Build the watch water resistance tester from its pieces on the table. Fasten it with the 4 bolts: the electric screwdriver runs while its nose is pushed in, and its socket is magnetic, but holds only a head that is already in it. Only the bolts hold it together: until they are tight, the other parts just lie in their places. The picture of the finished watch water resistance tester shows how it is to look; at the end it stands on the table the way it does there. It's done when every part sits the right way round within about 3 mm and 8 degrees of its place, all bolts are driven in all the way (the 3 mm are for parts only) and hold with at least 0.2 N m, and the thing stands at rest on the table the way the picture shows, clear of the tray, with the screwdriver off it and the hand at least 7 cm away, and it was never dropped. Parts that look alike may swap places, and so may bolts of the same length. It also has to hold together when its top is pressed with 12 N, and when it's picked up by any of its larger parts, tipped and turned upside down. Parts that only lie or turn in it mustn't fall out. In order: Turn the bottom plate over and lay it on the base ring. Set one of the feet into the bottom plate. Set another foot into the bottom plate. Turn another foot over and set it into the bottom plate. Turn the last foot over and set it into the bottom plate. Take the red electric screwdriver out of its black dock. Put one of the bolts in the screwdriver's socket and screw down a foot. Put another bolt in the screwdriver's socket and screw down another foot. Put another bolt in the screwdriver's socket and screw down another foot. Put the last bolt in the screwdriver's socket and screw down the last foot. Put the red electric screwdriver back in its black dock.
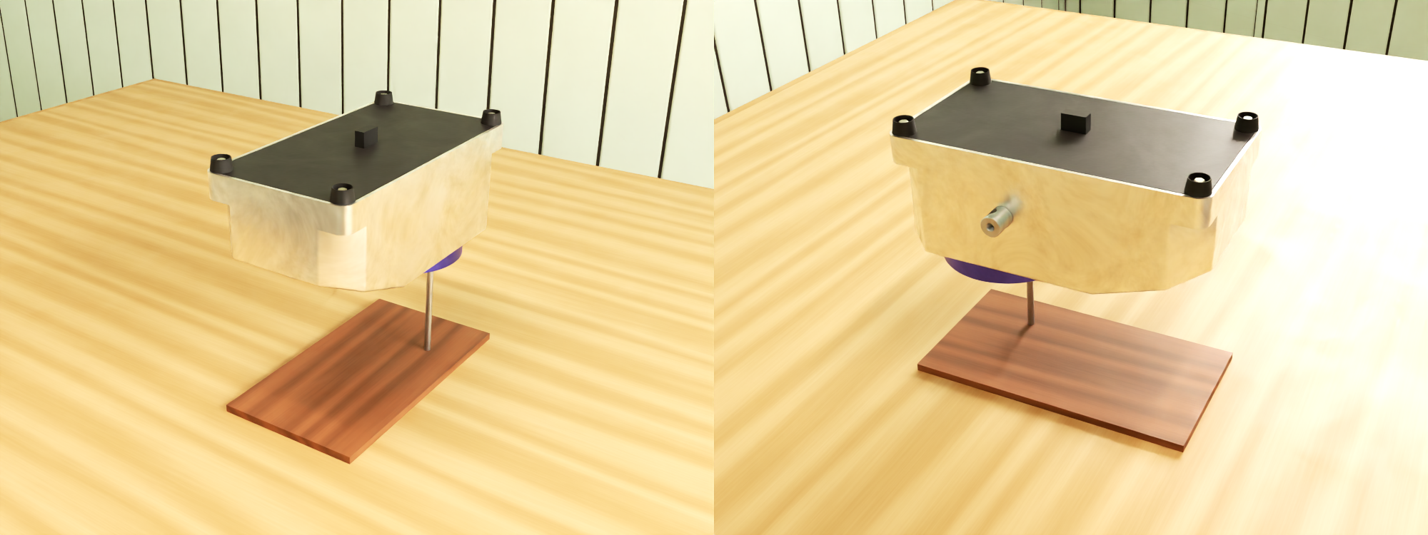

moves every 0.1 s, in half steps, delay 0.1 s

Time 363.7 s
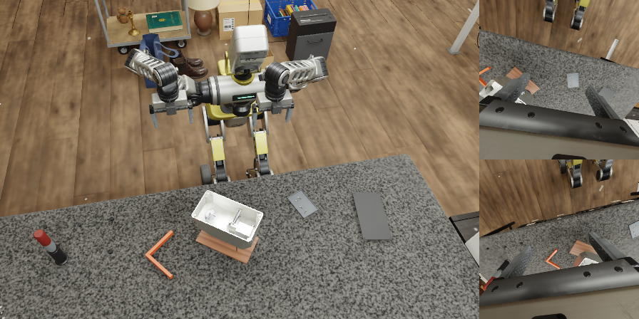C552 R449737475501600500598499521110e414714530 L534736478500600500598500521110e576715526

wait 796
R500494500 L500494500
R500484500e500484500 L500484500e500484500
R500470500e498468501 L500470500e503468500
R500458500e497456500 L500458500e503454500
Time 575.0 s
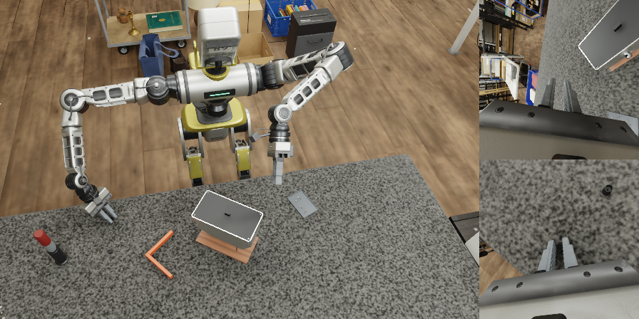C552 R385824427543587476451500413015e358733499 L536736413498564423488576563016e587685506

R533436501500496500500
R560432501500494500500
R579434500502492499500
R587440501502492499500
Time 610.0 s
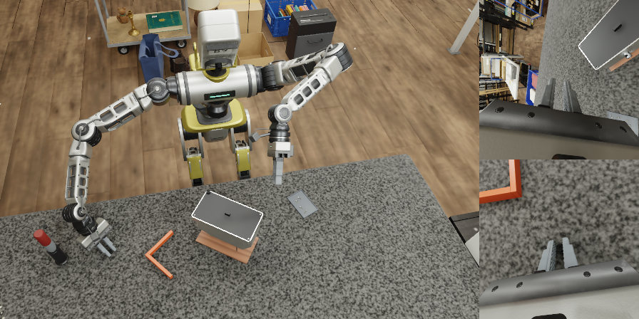C552 R390825393541587473445500416015e369751475 L536736413498564423488576563016e586687506

hold
R500502500500500500495
hold
hold
hold
Re502516506
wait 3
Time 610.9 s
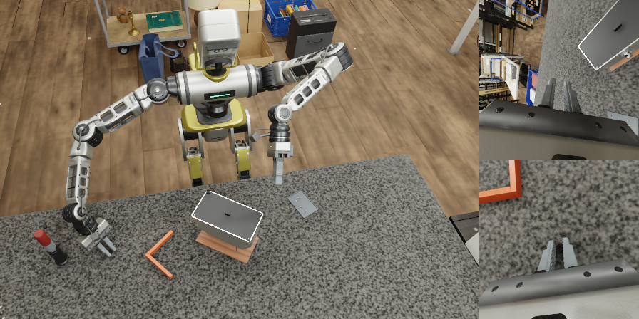C552 R390825393541587473445500416015e369753476 L536736413498564423488576563016e586686506

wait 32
R500500500
R503482500
R506458501
R525438504
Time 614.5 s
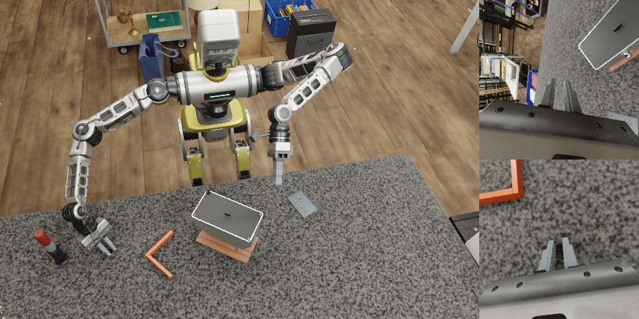C552 R391821393541587473445500416015e368751477 L536736413498564423488576564016e586686506

R549428507
R569428510
R577434511
R583438512500500497500
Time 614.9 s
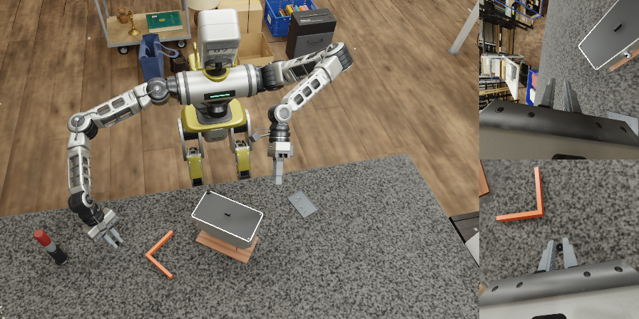C552 R404806395541587473445500416015e365746479 L536736413498564423488576563016e586686506

R585438513
R587440514
R587444514
R588446513500502500500
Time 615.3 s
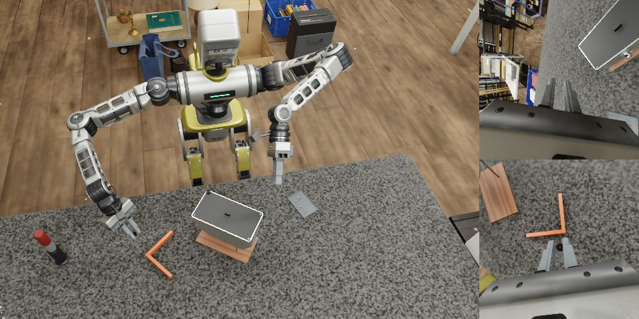C552 R422793398542587473445500416015e366744477 L536736413498564423488576563016e586686506

R588446513
R588444513
R588444513e528494460
R589448515
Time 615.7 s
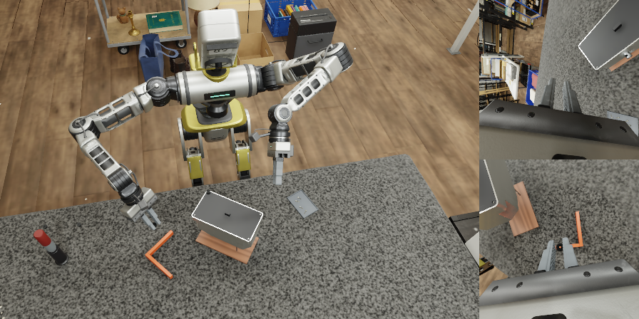C552 R441781401541587472444500417015e371744470 L536736413498564423488576563016e586686506

R591450514
R591454514
R591456514499500498500
R585470515
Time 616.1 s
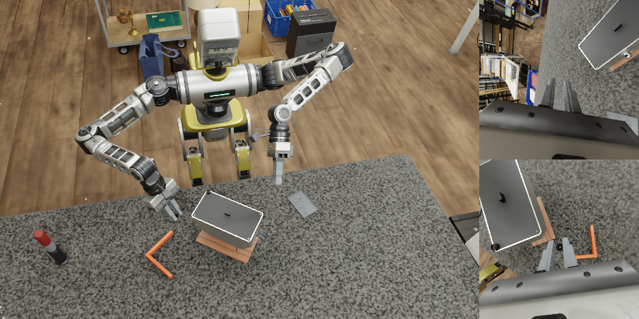C552 R461771404542587472444500417015e381743459 L536736413498564423488576564016e586686506

R574488514
R547512508
R520528503
R503526500
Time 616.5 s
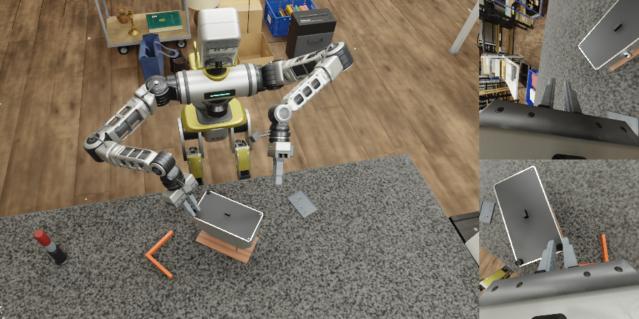C552 R472773406542587472444500417015e388745454 L536736413498564423488576563016e586686506

hold
hold
hold
hold
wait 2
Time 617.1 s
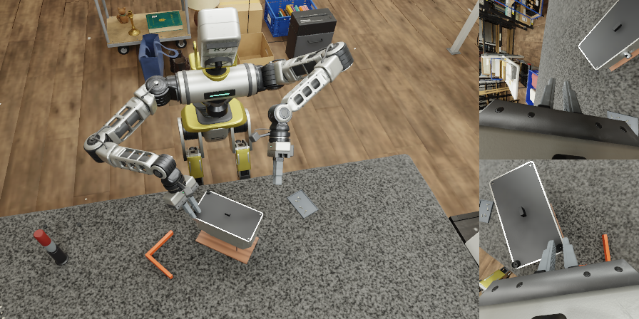C552 R471774406542586472445500417015e387745454 L536736413498564423488576563016e587686506

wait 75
R500504503
R498510504
R497512502
R498508501
R500504500
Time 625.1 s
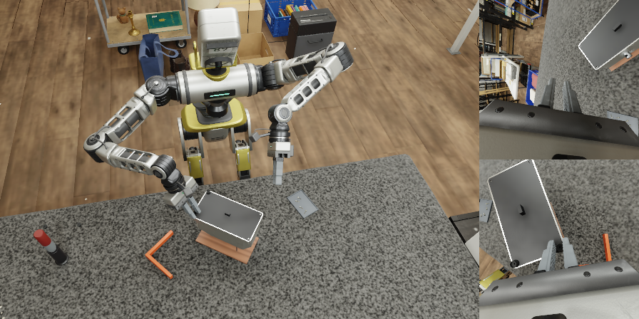C552 R471776406542586472444500417015e387746455 L536736413498564423488576563016e587686506

R502504499500500500515
R500502500500500500508
hold
R499502498
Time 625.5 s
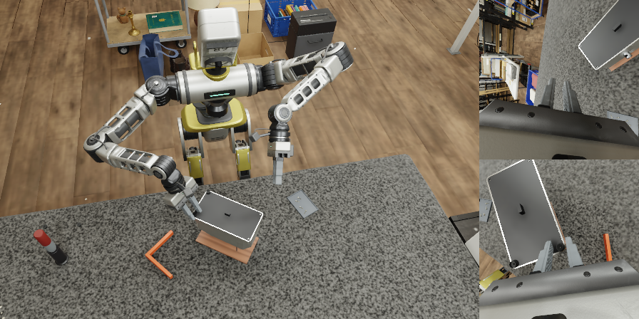C552 R471776406542586472445500417023e387746455 L536736413498564423488576563016e587686506

hold
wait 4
Re504514499
hold
hold
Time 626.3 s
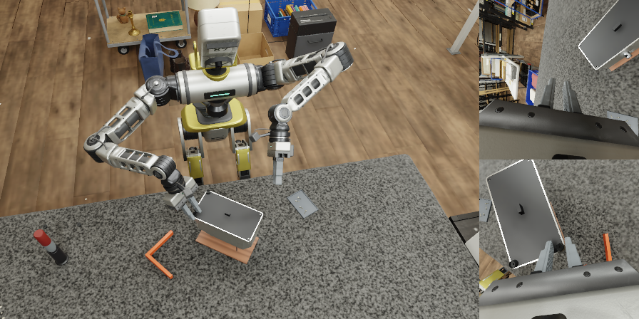C552 R471776406542586472444500417023e387748455 L536736413498564423488576564016e586686506

hold
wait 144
R500500500
R496482501
R487462502
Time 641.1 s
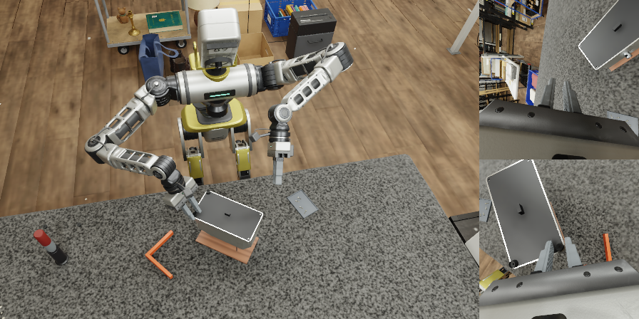C552 R471776406542587472445500417023e387747455 L536736413498564423488576563016e586686506

R452468505
R415494509500502500500
R395516511
R396524513502502499500
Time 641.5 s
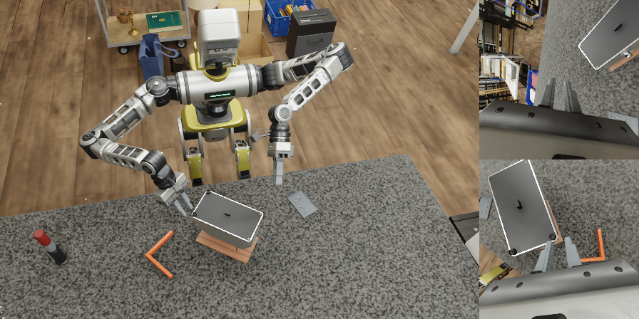C552 R458772408542586472444500417023e376745464 L536736413498564423488576563016e587686506

R396530513
R398532512500504500500
R398534512
R399536511
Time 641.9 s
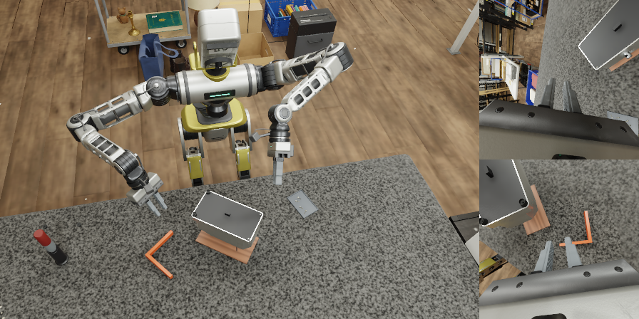C552 R436778410541586471442500419023e364740481 L536736413498564423488576563016e587686506

R399538511500502500500
R398538512500504500500
R398538512501504502500
R399538511
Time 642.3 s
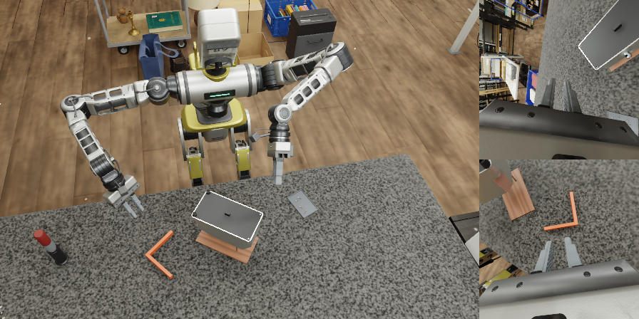C552 R414786413541586470440500420023e359733495 L536736413498564423488576563016e587686506

R399540511500502500500
R398540512500504500500
R398540512
R401540512500502500500e498498514
